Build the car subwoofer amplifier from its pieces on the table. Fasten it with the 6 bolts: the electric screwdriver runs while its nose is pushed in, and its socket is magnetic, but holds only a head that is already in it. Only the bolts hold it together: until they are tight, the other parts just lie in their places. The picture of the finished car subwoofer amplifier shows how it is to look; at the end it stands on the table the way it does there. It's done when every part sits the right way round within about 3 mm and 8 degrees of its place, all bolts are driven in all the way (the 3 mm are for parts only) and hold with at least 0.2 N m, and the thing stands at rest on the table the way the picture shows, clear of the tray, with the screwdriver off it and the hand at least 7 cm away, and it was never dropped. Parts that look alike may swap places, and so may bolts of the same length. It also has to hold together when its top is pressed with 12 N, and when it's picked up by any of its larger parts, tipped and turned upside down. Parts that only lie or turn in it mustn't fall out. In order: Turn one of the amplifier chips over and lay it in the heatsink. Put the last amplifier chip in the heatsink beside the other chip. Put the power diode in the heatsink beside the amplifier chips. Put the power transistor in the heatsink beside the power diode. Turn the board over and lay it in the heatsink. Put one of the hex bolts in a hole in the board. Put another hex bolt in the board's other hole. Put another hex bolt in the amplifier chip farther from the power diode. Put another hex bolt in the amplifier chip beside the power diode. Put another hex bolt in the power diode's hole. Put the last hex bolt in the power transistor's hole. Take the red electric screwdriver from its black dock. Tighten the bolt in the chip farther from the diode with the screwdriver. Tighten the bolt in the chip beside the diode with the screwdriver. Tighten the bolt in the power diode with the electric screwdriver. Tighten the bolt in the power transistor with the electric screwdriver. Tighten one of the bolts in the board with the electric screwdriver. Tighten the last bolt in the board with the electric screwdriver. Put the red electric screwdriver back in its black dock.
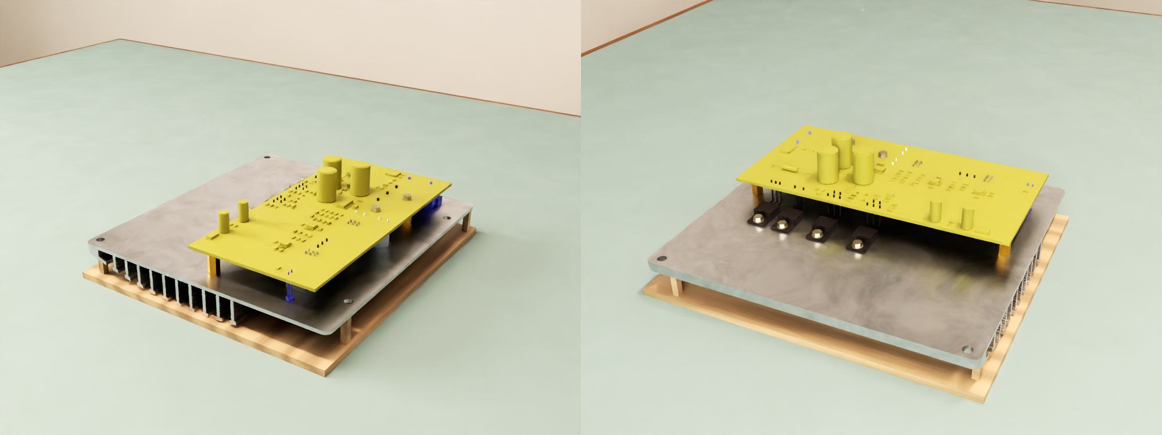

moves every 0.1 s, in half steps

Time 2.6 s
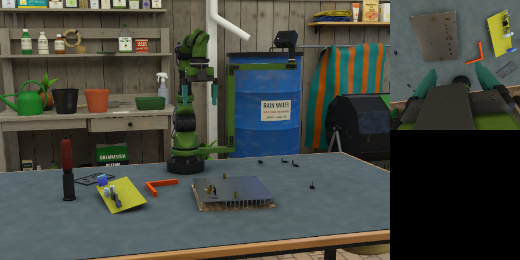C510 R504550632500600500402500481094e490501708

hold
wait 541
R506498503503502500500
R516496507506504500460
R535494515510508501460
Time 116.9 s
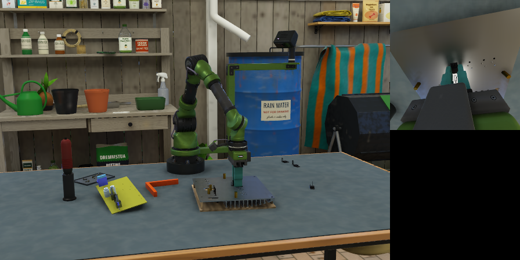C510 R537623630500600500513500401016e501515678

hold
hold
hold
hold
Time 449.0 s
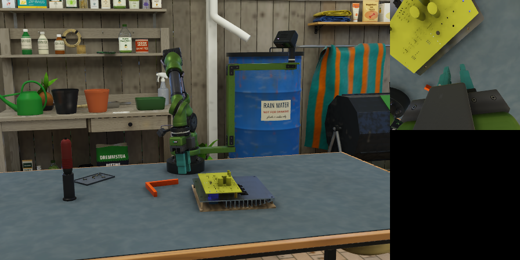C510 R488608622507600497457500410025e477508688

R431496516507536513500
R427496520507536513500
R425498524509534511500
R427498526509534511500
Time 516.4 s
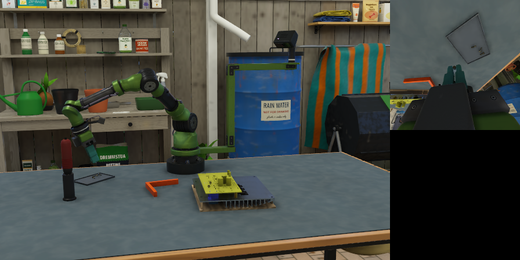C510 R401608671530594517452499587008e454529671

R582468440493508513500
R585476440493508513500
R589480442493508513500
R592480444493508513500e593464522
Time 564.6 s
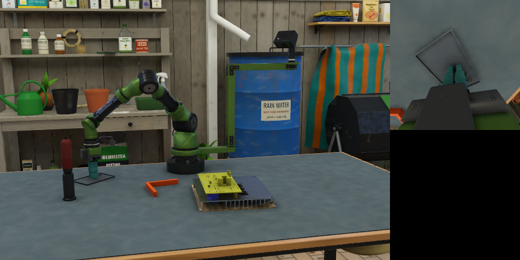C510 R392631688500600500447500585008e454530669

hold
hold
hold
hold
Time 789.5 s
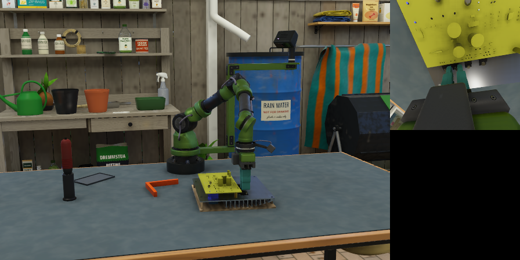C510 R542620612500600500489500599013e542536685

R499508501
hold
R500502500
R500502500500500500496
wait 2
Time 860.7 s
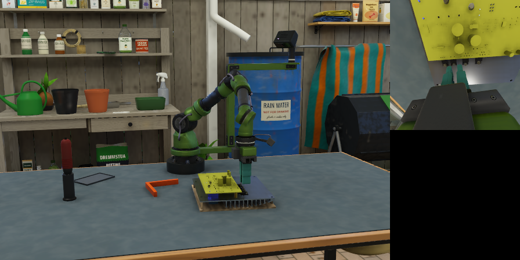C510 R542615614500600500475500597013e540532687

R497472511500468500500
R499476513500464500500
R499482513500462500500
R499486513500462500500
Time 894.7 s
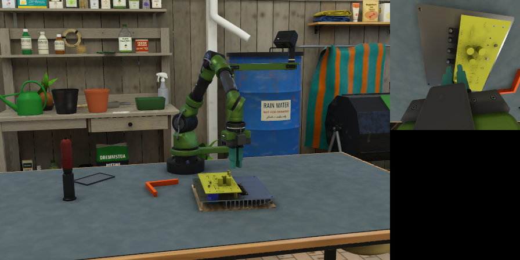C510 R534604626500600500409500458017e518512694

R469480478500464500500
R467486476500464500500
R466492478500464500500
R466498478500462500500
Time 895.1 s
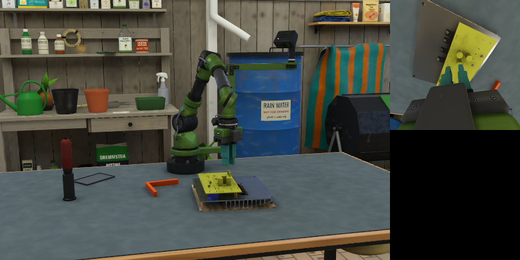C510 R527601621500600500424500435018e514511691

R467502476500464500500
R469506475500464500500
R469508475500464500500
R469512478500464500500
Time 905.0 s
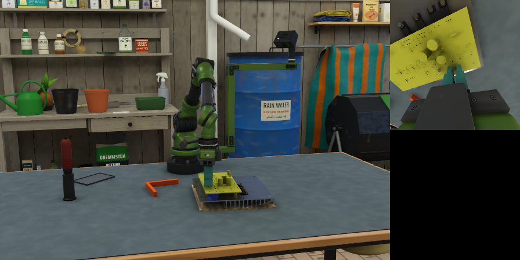C510 R510616610500600501491500400010e508518676

R501500501
R501500499500500500504
hold
R500500497
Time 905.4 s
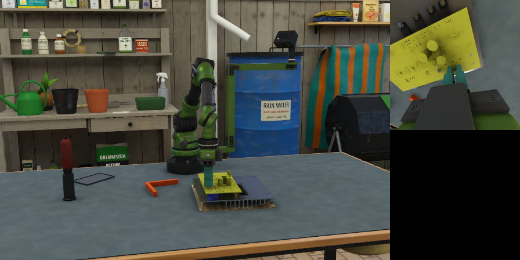C510 R510616610500600500492500400010e508518676

hold
hold
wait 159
R500500500500500500496
hold
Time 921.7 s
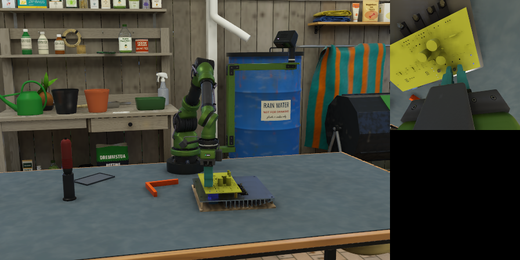C510 R510616610500600500491500400014e508518676

R497500500
R497500500500500500506
hold
hold
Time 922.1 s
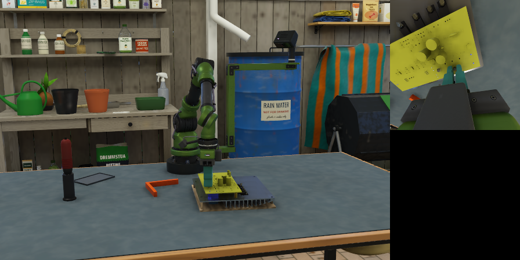C510 R510616610500600500491500400009e508518675

hold
R499500499
hold
R500500497
R500500497
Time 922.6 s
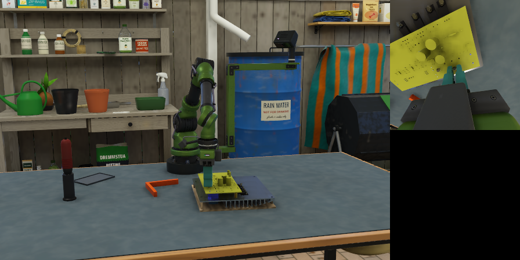C510 R510616609500600500491500400010e508518675

hold
R499500499
hold
hold
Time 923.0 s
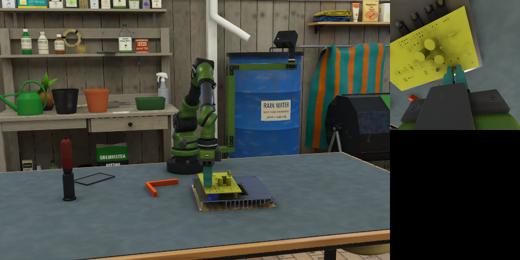C510 R510616609500600501491501400010e508519675

hold
hold
hold
hold
hold
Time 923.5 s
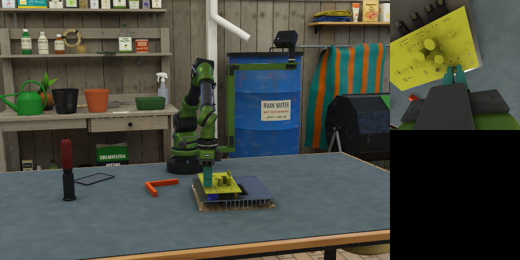C510 R510616609500600501491501400010e508519675

hold
hold
hold
hold
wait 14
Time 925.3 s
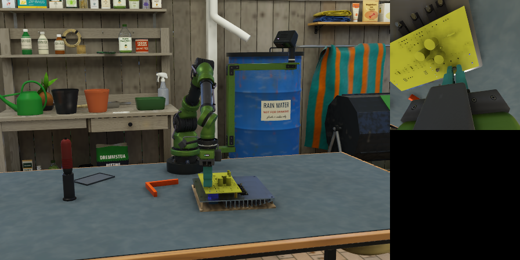C510 R510616609500600501491500400010e508519675

hold
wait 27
R500500500500500500504
R501500501
hold
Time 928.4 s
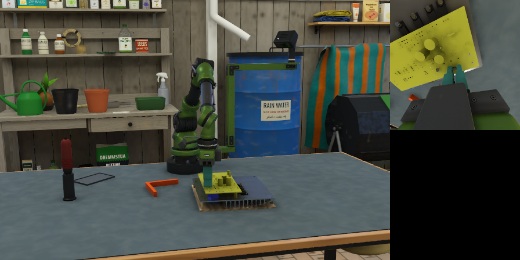C510 R510616609500600501491501400010e508519675

hold
hold
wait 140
R500496500
R500492500500498500500
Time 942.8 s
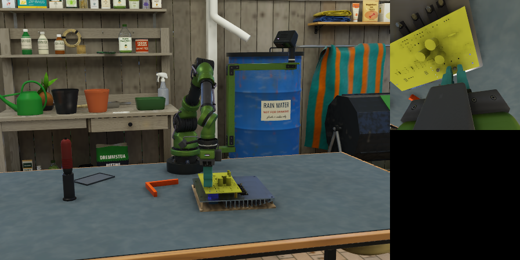C510 R510616609500600501491501400014e508518675

R500490500500494500500
R501492501500488500500
R501492501500482500500
R500492500500476500504
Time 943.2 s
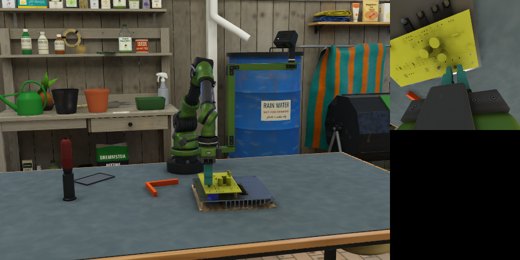C510 R510614609500600501500501400014e507518676

R499492499500470500500
R501496499500466500500
R503500500500464500500
R503502500500464500500
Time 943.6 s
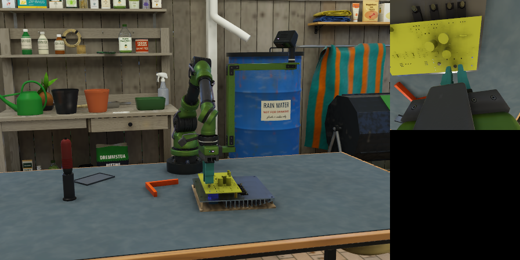C510 R510613609500600501525501403018e505517676

R500500500500464500500
R501500499499466499500
R500500500499466499500
R500500500500464500500
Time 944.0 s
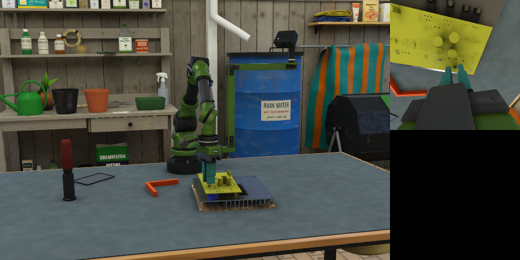C510 R510613609500600500549500413018e503517676

R500500500500464500500
R501500501500466500500
R501500501500466500500e500500500
R500502500500468500500
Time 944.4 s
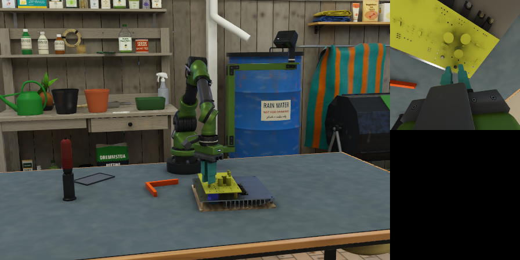C510 R510613609500600500571500429018e501516676

R500504500500472500500
R500506500500478500500
R500506500500486500500
R499504501500492500500
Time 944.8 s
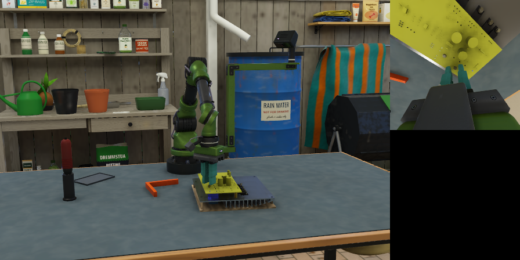C510 R510614609500600500582500442018e501517675

hold
R500500500
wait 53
R500502500
R501506501
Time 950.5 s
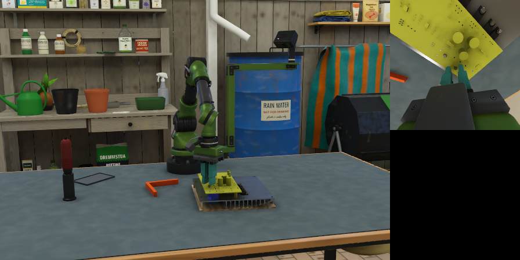C510 R510615609500600500583500444018e501517675

R501508501
R500508500
R499506499
R499504499
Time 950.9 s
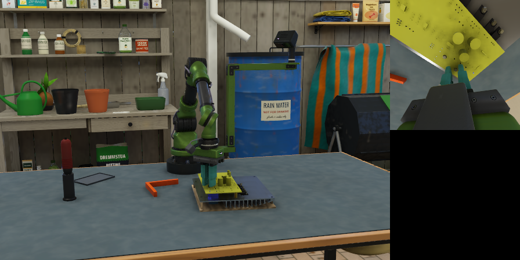C510 R510616609500600500582500443018e501517674

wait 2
R500500500
hold
R500500500501500501500
hold
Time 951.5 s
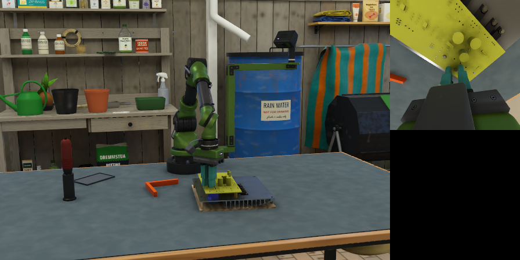C510 R510616609499600501583501444018e501518674

hold
hold
hold
hold
hold
R500500500500500500492
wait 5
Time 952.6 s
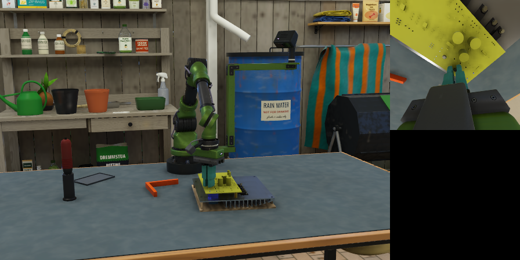C510 R510616609499600501583501444009e501518674

hold
hold
R499500501
hold
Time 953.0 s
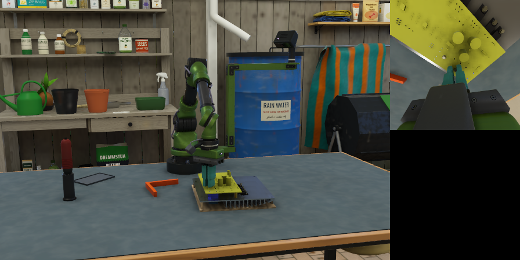C510 R510617609499600501583501444009e501518674

R499498501
R499498501
R497500503
hold
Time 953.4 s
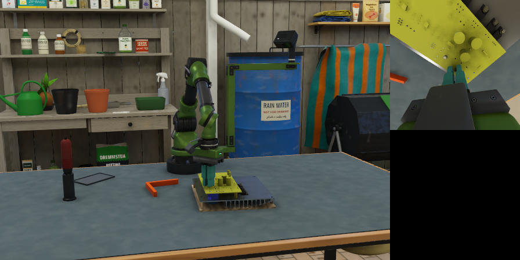C510 R510616610499600501583501444010e501517674

R500500500500500500504
hold
R501500499
hold
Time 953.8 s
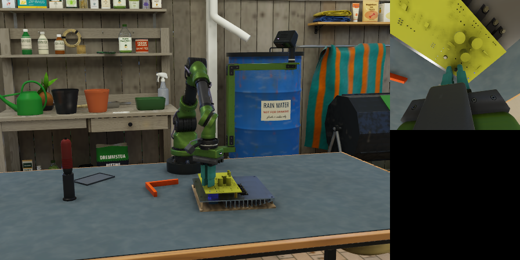C510 R510616610499600501582501443014e501517674

hold
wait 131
R500496500
R500490500
R497476500500504500500
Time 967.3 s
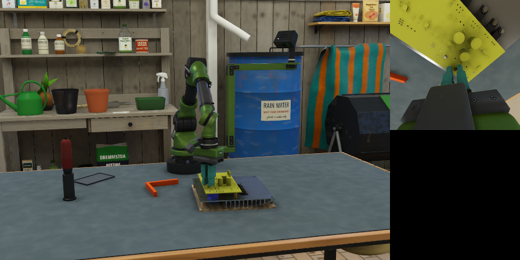C510 R510615610499600501583501444014e501517675

R493460501501508499500
R487440501501512499500
R480422500503518497500
R472416503504526496540
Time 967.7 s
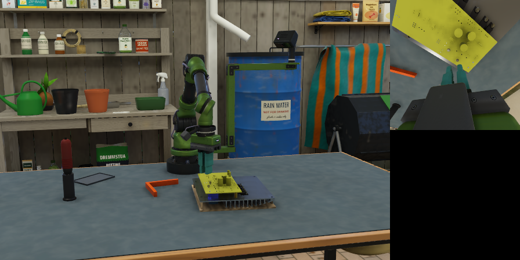C510 R507603610501600502577501436014e498513679

R463418509504530496540
R449422512504532496540
R435430512504534496540
R425440510506536494533
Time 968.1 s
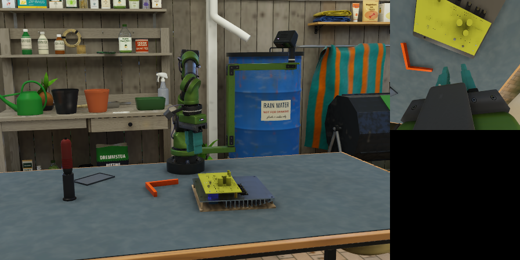C510 R496586612505600504559500419038e494509685

R424448512506536494500
R421456512504534493500
R417464513503534494500
R415472512503536494500
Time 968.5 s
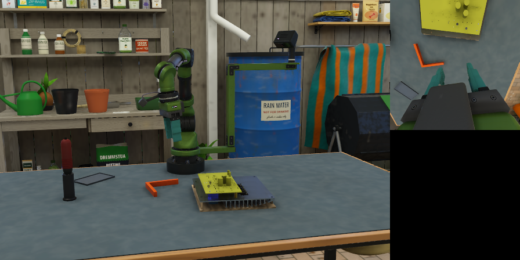C510 R479576615511599504536500407056e488508687

R417482510501536493500
R415488509501536493500
R415490509501536493500e482508487
R415492509501534493500
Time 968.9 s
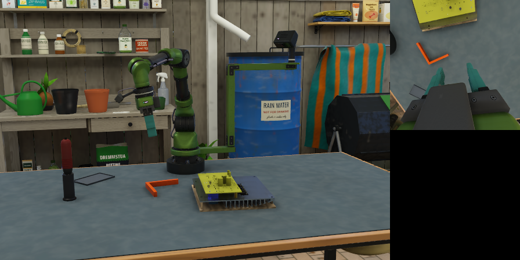C510 R460572617518598502508500400056e483509686

R414494510500534494500
R411498510500536494500
R412500506500536494500
R412504506499536493500
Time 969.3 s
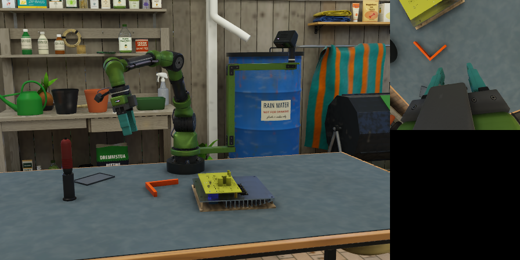C510 R441571619522597496482500402056e476512682

R410506512497536494500
R410506515497534494500
R415508515497534494500
R418510515497536494500
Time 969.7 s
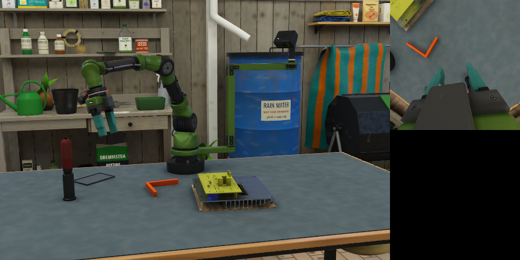C510 R422573622525596488457500410056e466516679

R421510512496536496500
R421508509496536496500
R421508509496536496500
R422506510494536494500
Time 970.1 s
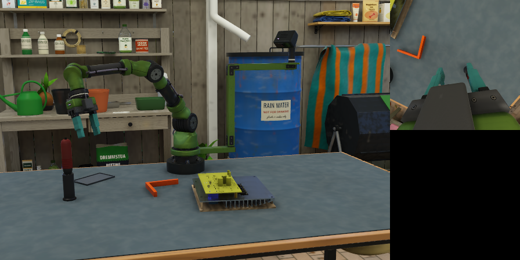C510 R405575624524595479434500425056e456521678

R427506512494534494500e459528496
R434506510494534497500
R445506507494534497500
R455506509494532497500
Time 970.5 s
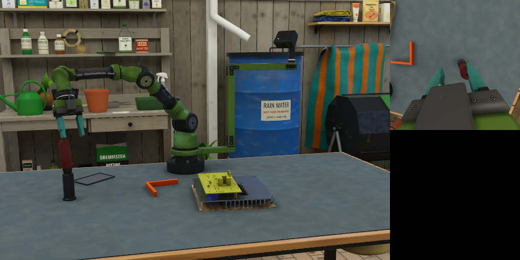C510 R391576626521593469417500445056e448527678

R463508509496528499500
R475510506499522499500
R486512506500516500500
R492512506500510500500
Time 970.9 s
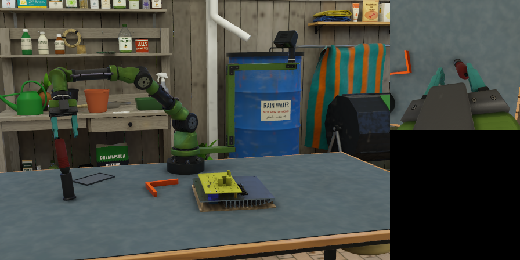C510 R385576627516591462409499459056e447527679

R496512504501504499500
hold
hold
hold
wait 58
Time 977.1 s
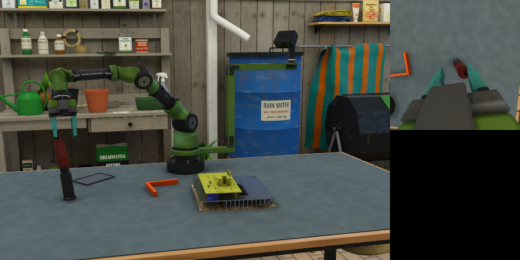C510 R384576627515591461408499460056e447527679

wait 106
R501510501
R503510500
R506510500
R507510501
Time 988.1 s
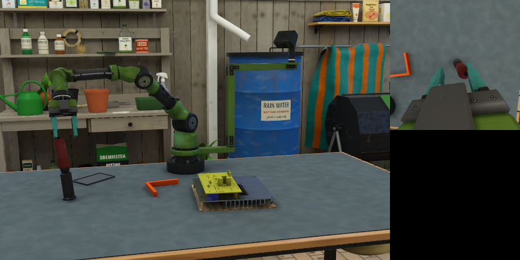C510 R385576626516591461408499461056e447526679

R508510500
R507508499
R507508499
R508508500
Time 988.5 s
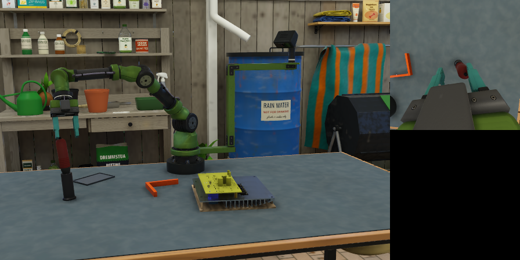C510 R387576625516591462408499460056e449526678

R510508499
R508508497
R508508497
R508508497
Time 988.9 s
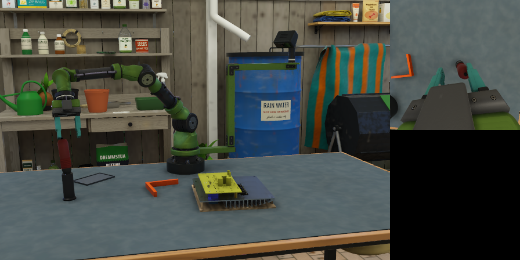C510 R389576625516591462408500461056e450525678

R510506499
R510506499
R508506497
R510504496
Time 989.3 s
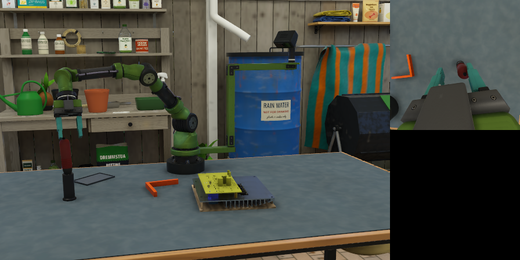C510 R390576624515591462408499461056e452524678

R511506497
R511506497
R508506497
hold
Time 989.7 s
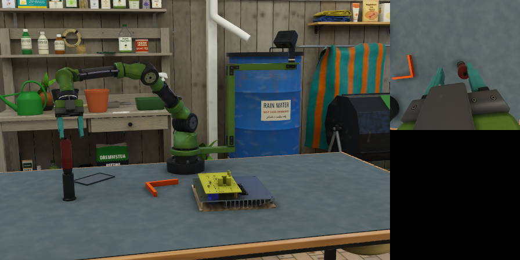C510 R391576624515591462408499461056e453523678

R506504500
R506502500
R506498500
R503494500
R501488501
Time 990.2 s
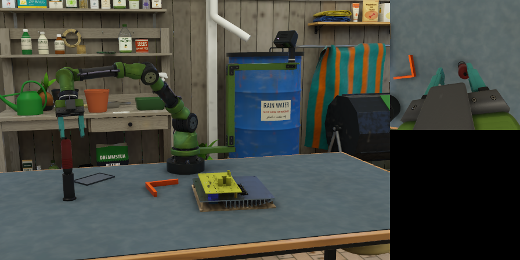C510 R392575624516591462408500461056e453523678

R500484503
R501484501
R500488500
hold
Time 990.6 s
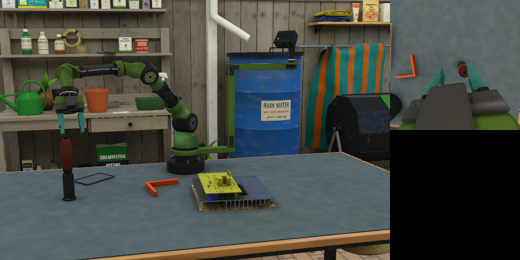C510 R392572624516591463408500460056e453523679

R500498500
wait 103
R500500500500500500504
R497500500
R493502504
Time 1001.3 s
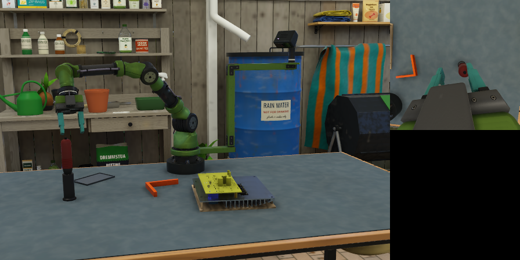C510 R392572624516591463408500460056e452523679

R484502507
R476502510
R472502511
R473506513
